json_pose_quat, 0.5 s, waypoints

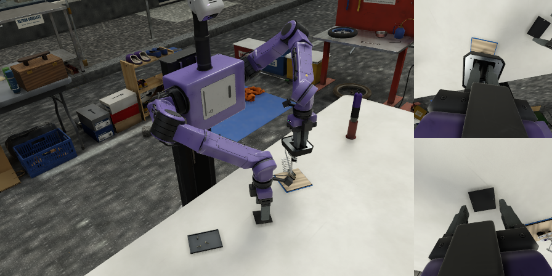R 523 -186 807, 0 0 -100, -80 60 0, 72. L 510 49 970, 0 0 -100, -43 -90 0, 18. Base. Camera 1079 -856 1700, -65 52 -55, 67 74 -9
{"right": {"position": [0.523, -0.186, 0.807], "rotation": [0.001, -0.448, 0.894, 0.002], "gripper": 0.072}, "left": {"position": [0.510, 0.049, 0.970], "rotation": [0.000, 0.976, -0.220, 0.000], "gripper": 0.018}, "base": [0.000, 0.000, 0.000]}

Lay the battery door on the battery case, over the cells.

{"right": {"position": [0.522, -0.188, 0.775], "rotation": [0.000, -0.448, 0.894, 0.002]}, "left": {"position": [0.508, 0.106, 1.047], "rotation": [0.039, 0.967, -0.250, 0.030], "gripper": 0.026}, "base": [0.000, 0.000, 0.001]}
